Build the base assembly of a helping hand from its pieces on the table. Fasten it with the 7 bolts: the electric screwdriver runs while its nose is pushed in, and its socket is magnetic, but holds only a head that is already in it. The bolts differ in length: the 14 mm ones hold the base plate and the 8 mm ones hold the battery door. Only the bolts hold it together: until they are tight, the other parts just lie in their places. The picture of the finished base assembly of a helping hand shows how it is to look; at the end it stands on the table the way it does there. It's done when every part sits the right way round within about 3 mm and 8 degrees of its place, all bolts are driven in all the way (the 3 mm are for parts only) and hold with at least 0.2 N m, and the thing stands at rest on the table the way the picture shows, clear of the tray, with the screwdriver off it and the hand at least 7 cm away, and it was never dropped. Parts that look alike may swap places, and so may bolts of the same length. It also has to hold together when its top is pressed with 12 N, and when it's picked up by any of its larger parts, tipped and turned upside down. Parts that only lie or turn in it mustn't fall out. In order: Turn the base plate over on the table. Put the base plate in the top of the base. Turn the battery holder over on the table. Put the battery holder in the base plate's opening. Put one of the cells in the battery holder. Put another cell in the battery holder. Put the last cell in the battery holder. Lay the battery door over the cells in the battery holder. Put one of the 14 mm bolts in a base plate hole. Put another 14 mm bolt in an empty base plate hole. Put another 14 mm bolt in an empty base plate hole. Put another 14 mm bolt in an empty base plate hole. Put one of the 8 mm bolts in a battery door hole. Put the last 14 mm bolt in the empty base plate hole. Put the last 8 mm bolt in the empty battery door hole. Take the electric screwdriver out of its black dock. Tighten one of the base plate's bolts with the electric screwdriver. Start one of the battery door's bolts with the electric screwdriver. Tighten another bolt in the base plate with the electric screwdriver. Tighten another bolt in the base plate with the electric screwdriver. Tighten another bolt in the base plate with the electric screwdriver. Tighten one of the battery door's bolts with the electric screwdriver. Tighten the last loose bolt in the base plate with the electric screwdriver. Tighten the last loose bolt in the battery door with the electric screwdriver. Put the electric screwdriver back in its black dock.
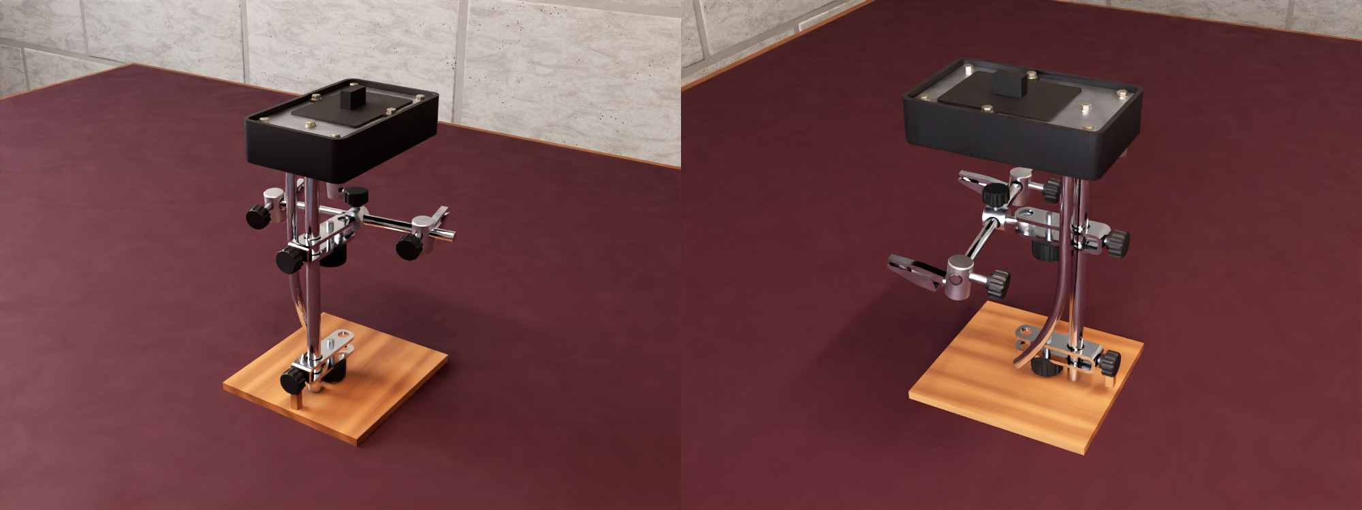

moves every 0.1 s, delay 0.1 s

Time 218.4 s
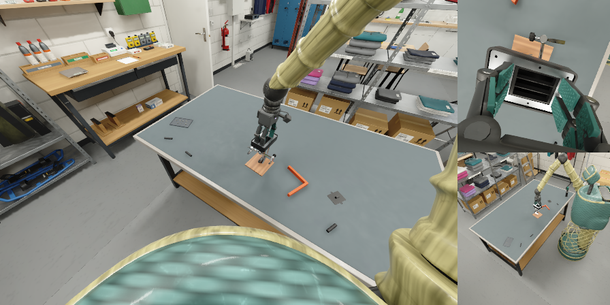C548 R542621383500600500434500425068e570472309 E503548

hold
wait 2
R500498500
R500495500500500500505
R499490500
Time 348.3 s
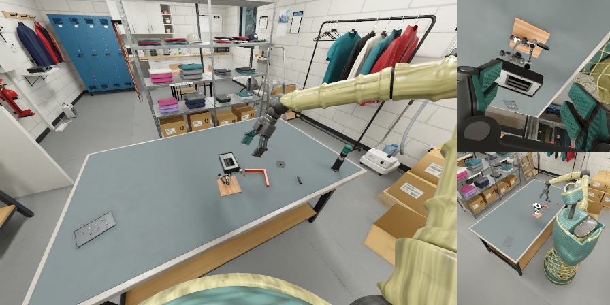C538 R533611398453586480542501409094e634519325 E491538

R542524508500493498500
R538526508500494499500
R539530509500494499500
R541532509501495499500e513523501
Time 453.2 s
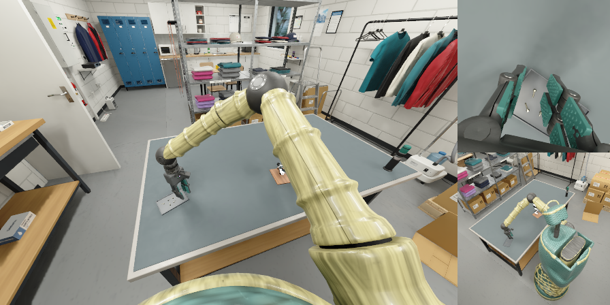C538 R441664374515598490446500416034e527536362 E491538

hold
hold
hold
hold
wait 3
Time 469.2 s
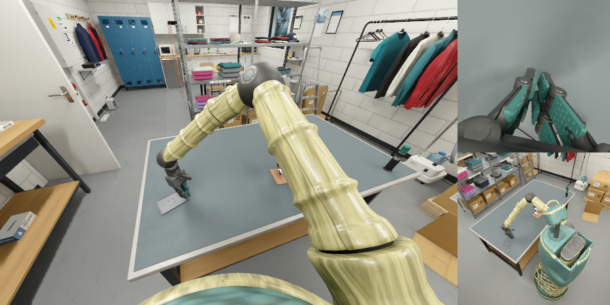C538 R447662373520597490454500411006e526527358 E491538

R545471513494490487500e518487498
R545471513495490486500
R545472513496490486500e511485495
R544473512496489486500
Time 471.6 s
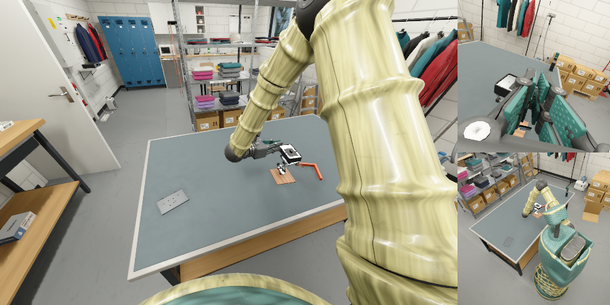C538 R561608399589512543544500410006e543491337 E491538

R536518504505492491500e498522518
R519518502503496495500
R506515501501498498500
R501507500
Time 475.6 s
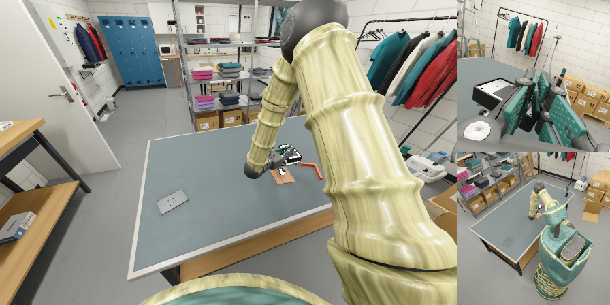C538 R576617401584497554554500416006e541501345 E491538

R500503496
R501505495
R501505495
hold
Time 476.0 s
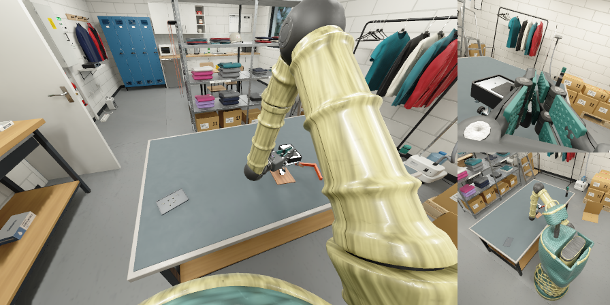C538 R577618399584497554554500416006e541502346 E491538

R500501499
R500501499
hold
R500501500
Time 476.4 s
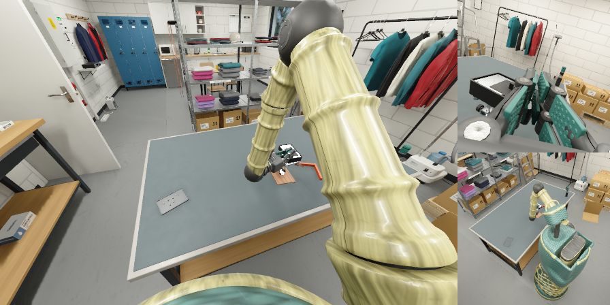C538 R577619399584497554554500416006e541503346 E491538

hold
R499501500
hold
R500501500
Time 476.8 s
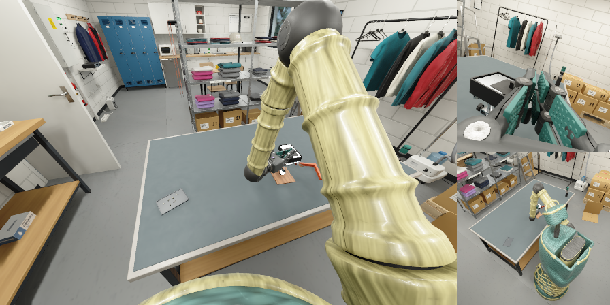C538 R577620399584497554554500416006e540503347 E491538

hold
hold
R500501500
hold
R500501500
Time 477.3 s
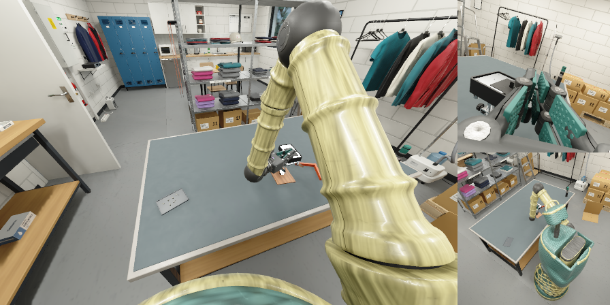C538 R577620399584497554554500416006e540504347 E491538

hold
R500501500
hold
hold
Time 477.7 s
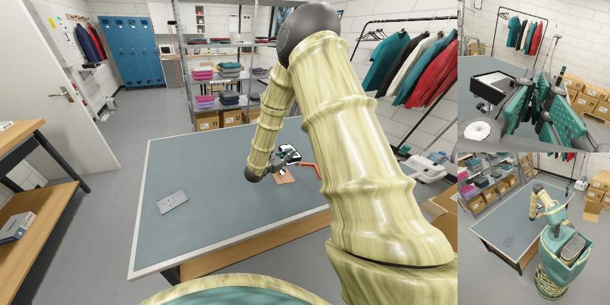C538 R577621399584497554554500416006e540504347 E491538

R500500500
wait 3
Re335522458
hold
R498500500
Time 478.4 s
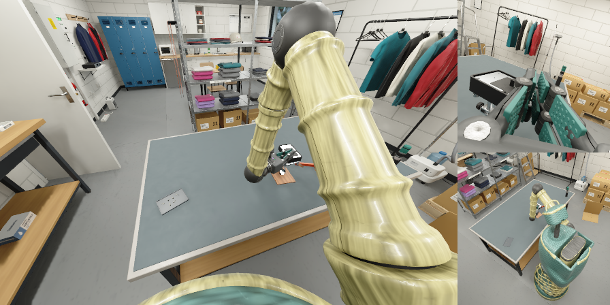C538 R577621399584497554554499416006e521505345 E491538

hold
hold
hold
hold
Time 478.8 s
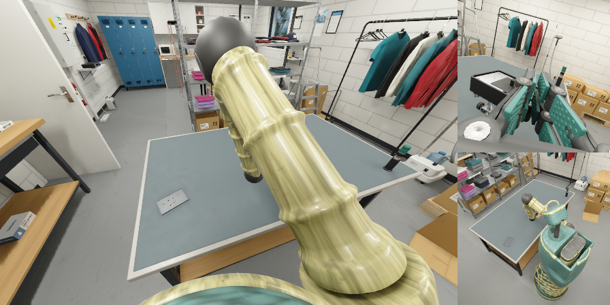C538 R577621399584497554554500416006e499510337 E491538

hold
hold
hold
hold
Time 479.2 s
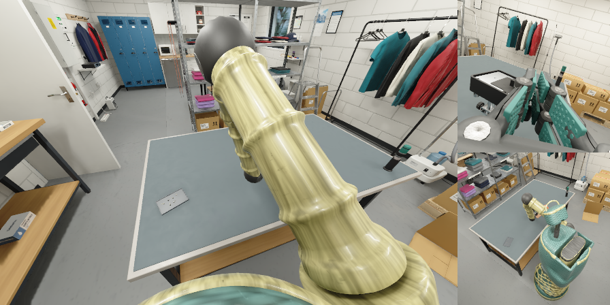C538 R577621399584497554554500416006e499510337 E491538

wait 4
R500500500500500500514
R500500500500500500505
hold
hold
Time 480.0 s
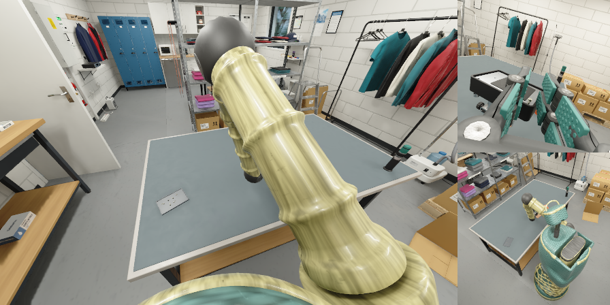C538 R577621399584497554554500416013e499510337 E491538

hold
hold
hold
R500499500
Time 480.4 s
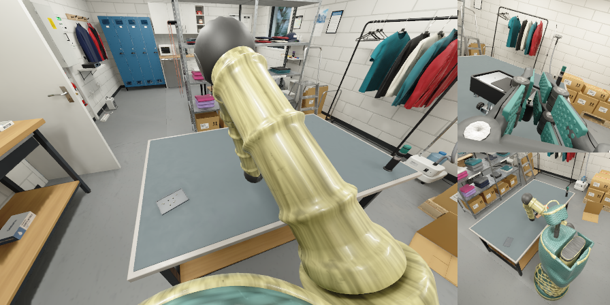C538 R577621399584497554554500416011e499510337 E491538

hold
R500498500
R500496499
R500495499
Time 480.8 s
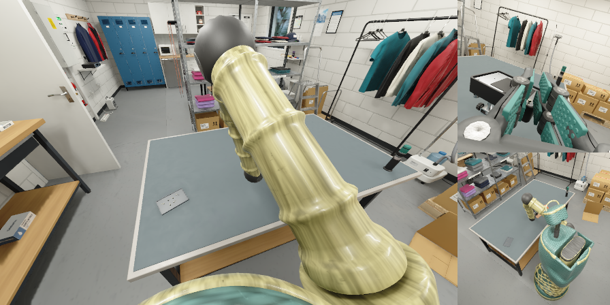C538 R577620399584497554554500416011e499509337 E491538

R499495500500500500509
R499496500
R500498500
hold
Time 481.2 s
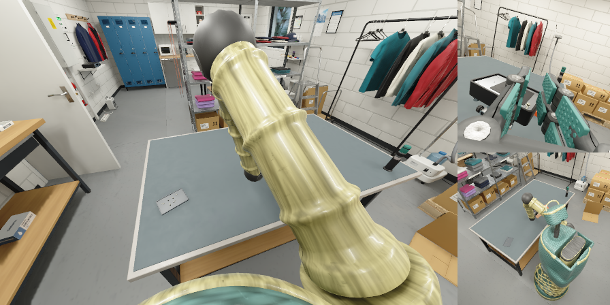C538 R577618399584497554554500416020e499508335 E491538

hold
hold
hold
hold
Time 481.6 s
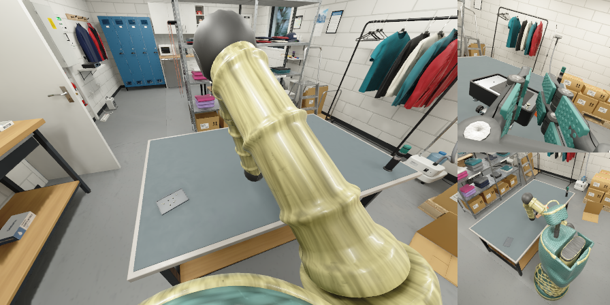C538 R577618399584497554554500416020e499508335 E491538

hold
hold
hold
hold
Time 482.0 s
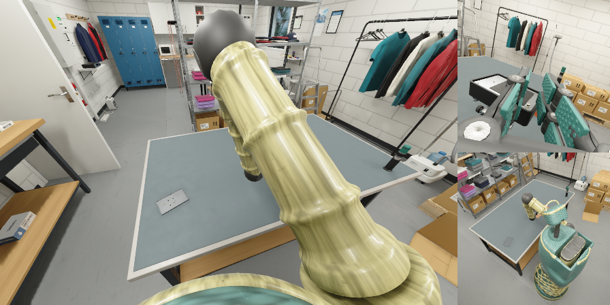C538 R577618399584497554554500416020e499508335 E491538

hold
hold
hold
hold
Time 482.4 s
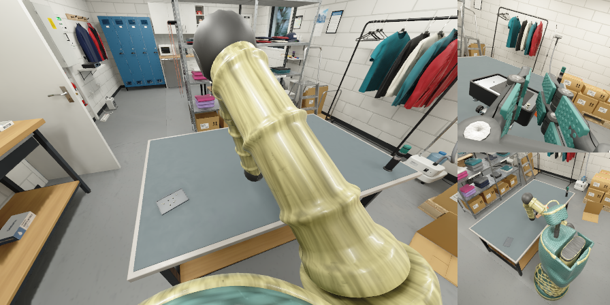C538 R577618399584497554554500416020e499508335 E491538

hold
hold
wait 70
Re511496504
Re523492508
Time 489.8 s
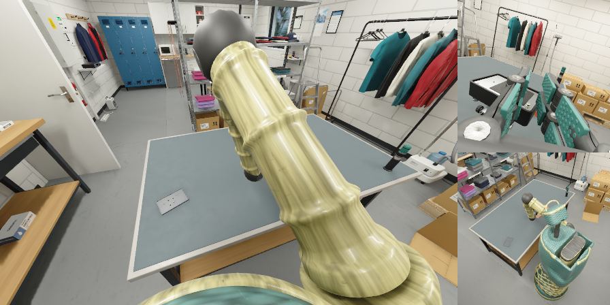C538 R577618399584497554554500416020e499508335 E491538

Re529491509
Re531492509
Re531494509
Re528495508
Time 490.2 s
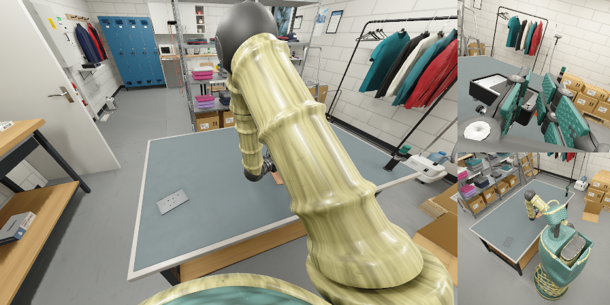C538 R577619399584498553553500415020e514504340 E491538

hold
hold
R499499500
hold
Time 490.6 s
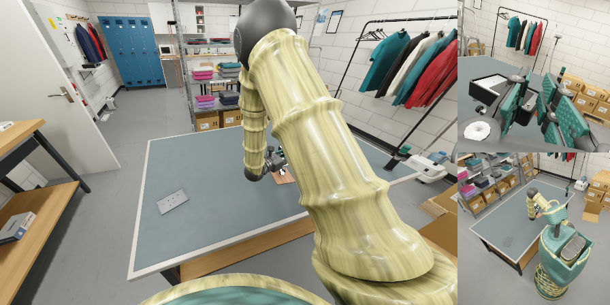C538 R577619399584498554554500416020e517503341 E491538

hold
hold
hold
hold
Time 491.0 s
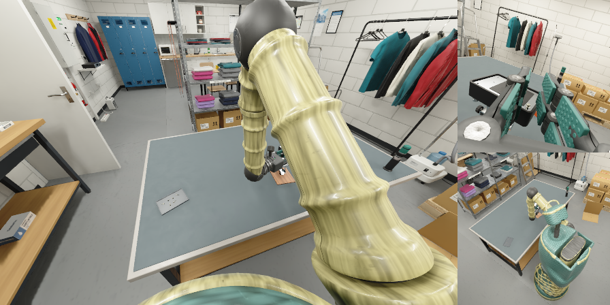C538 R577619399584497554554500416020e517503341 E491538

hold
hold
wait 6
R499499499500500500503
R495494497500501500500
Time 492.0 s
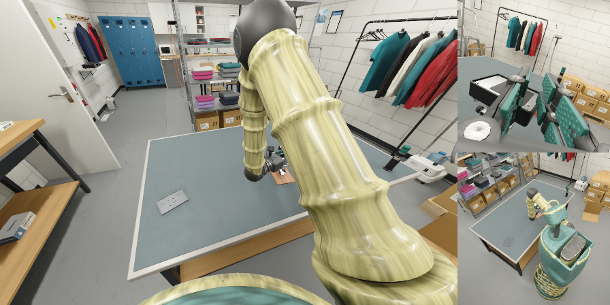C538 R577619399584497554554500416021e517503341 E491538

R488490494500502501500
R475496490498506505500e499488490
R462507488495511508500
R455514489494514510500e502496497
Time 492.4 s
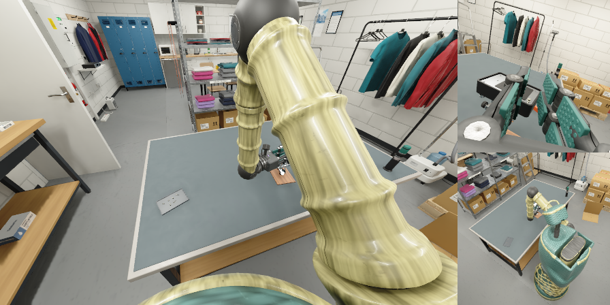C538 R569617396588503548548500412023e516500338 E491538

R452517489495515512503
R453516487496516513500e507502504
R453515485496516513500
R454516486496516513500e508506508
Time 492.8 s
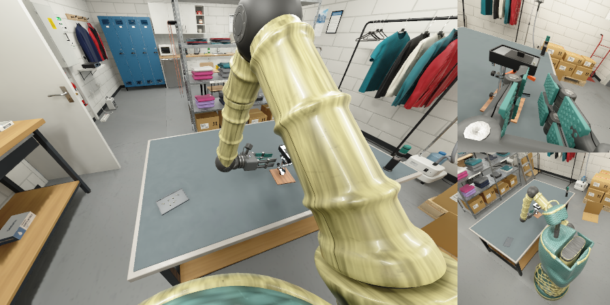C538 R548624390594522526527501404026e517499337 E491538

R454517487497516514500
R454516487498516514500e508510511
R454515487499516514505
R453515486500516514500e505511511
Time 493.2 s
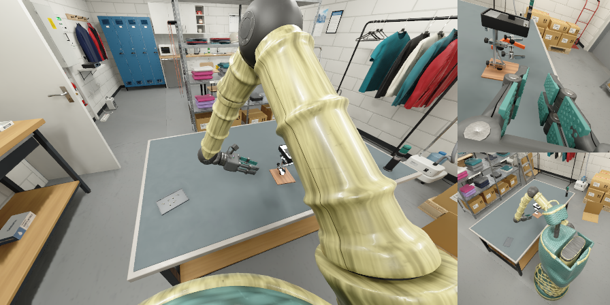C538 R528631384591541504504500400026e520502341 E491538

R452516486501516514500
R451516487501516513497e503514510
R450515488502517514500
R450515488503517514500
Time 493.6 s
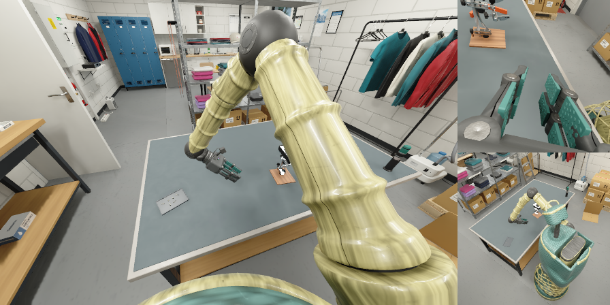C538 R503638378577561482477500403029e521508346 E491538

R450515488504516513500e500511508
R451517488505516513500
R451518489505516513500
R451517489506516513505e498510505
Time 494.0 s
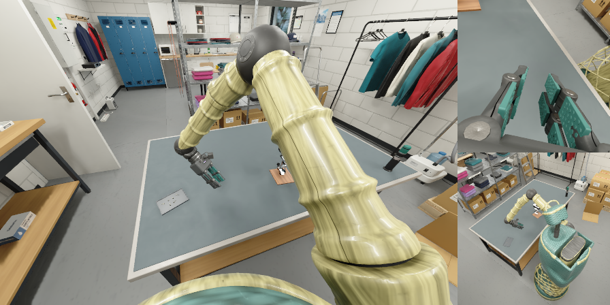C538 R485644373561574472457501410029e519512348 E491538

R450516488507516513503
R449515487507517512500
R449515487508517512500
R449516486509516511500e487503497
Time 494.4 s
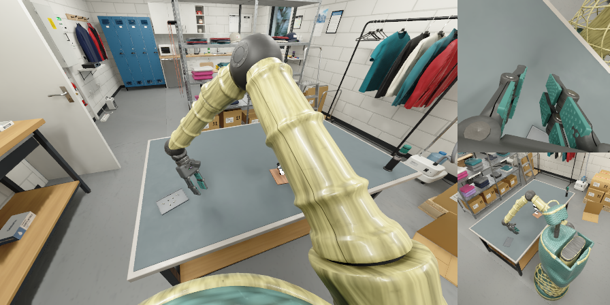C538 R460652368537587468435500424032e514516348 E491538

R449516484510516510500
R450515485510516510500
R450515486511516510500e477499489
R453515488511515509505
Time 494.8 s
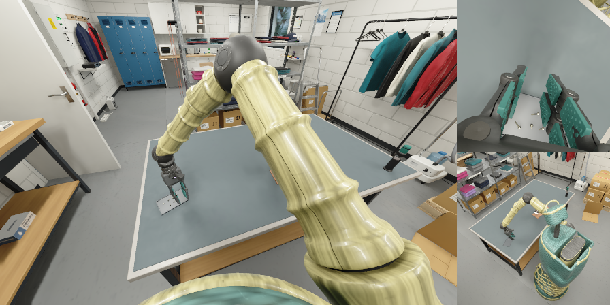C538 R440657362520595474420501439032e507516346 E491538

R458515490510514507500e480505493
R473516494507509505500e490510501
R489517499503504503497e498513507
R498512501
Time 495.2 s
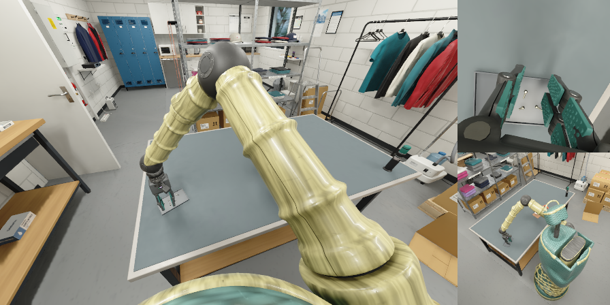C538 R426664359509598484412500453037e499519343 E491538

R500505500501501501500
hold
hold
hold
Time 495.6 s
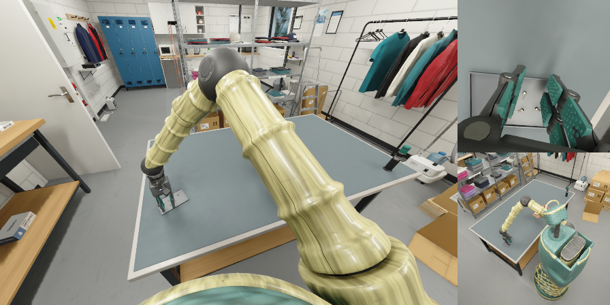C538 R425667359508599485411500454034e498521344 E491538

R500500501
hold
hold
hold
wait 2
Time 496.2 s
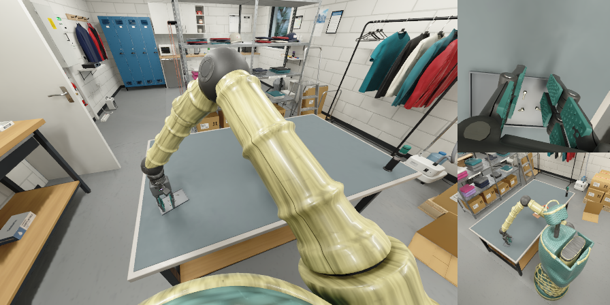C538 R425667359508599485411500454034e498521344 E491538

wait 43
R500500500500500500477
R502504501
R504509502
R503511501
R502510501500499500500
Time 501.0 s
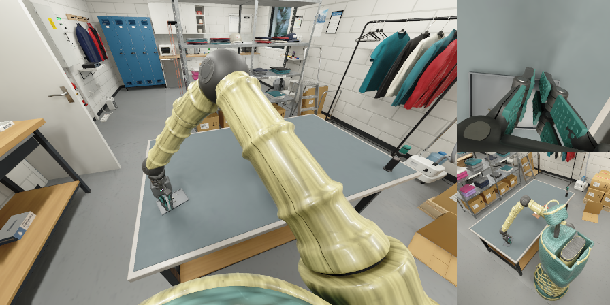C538 R426669359508599485411500454011e498522344 E491538

R502508500
R501505500
R500503500
hold
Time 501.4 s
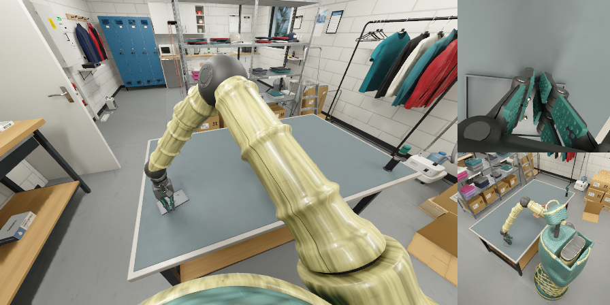C538 R427672360508598485411500453011e497524345 E491538

hold
hold
Re489494490
hold
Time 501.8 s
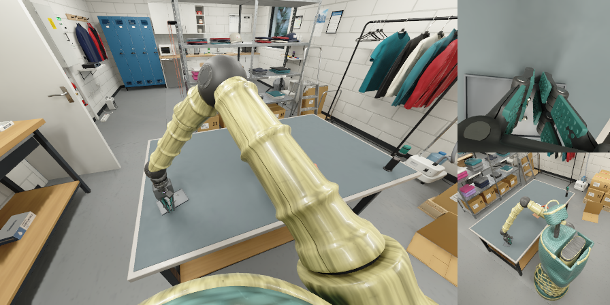C538 R427673360508599485411500453011e497524345 E491538

hold
hold
hold
hold
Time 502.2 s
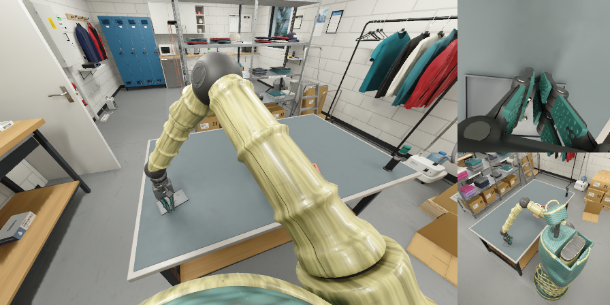C538 R427672360508599485411500453010e494523342 E491538

hold
hold
hold
hold
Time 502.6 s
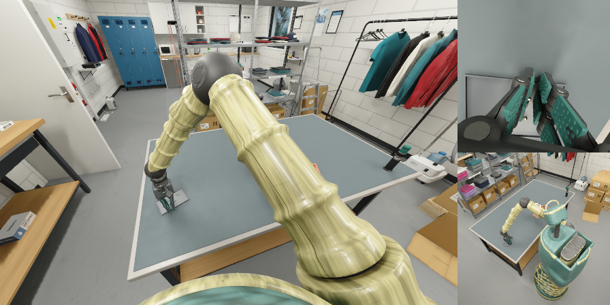C538 R427672360508599485411500453011e494523343 E491538

hold
hold
hold
R500500500500500500489
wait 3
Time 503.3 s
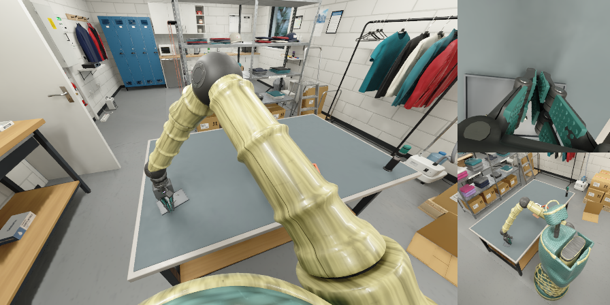C538 R427672360508599485411500453006e494523343 E491538

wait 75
E490498
E464493
E433486
E410481
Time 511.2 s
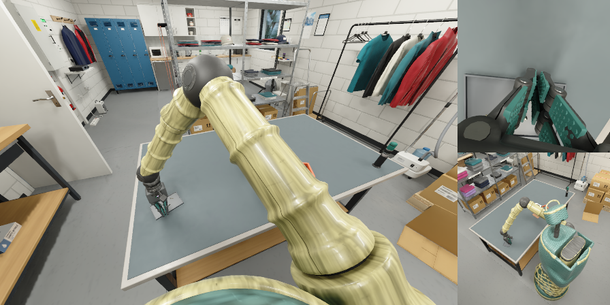C537 R411673349510599486418500443006e480523341 E484537

E407481
E427485
hold
hold
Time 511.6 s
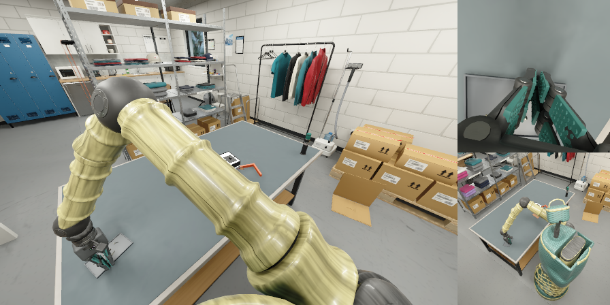C533 R377674315514599490440500420006e446525328 E466533

hold
hold
hold
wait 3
R500493500e504498505
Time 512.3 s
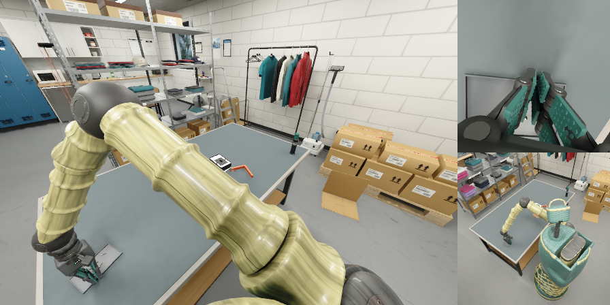C533 R374675310514599490443500418006e442525326 E463532

R501484501500501499500e511496513
R507474505498504498500
R515467508496506496500
R523464514495509494500e528481521
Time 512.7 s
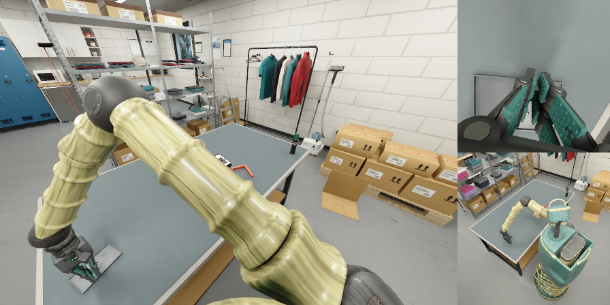C533 R376668311515598489441500419006e447522330 E463532

R530465518494512492500
R532465520493514492500
R533464518492514492500
R533465517491513492500e535483520
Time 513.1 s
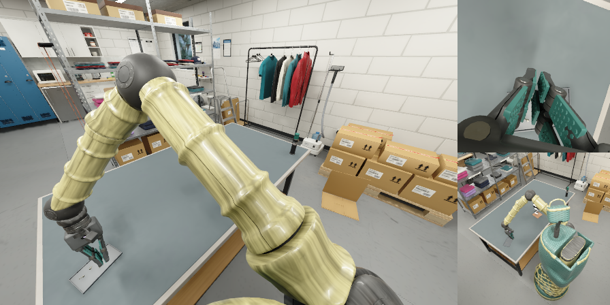C533 R387653318521595478428500431006e460513339 E463532

R532465518491513492500
R531465518491514493500
R532463519490514493500
R533463520490513494500e547490524
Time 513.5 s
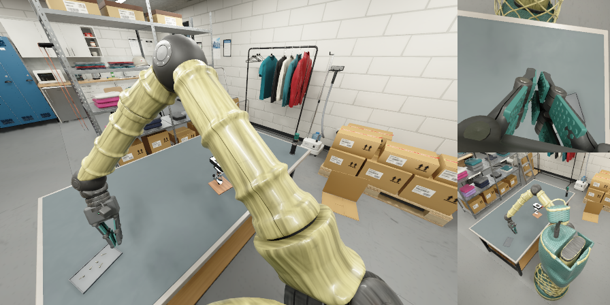C533 R401637325524589461415500447006e477505348 E463532

R533464522490513495500
R534466524489514495500
R534466527489514495500
R534468528489514496500
